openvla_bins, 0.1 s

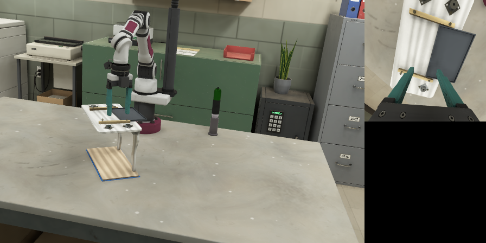R -230 -36 1439, -9 95 31, 81 -11 58, 60. Camera 669, 9 -94 -32

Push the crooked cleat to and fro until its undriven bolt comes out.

133 124 142 128 135 131 192
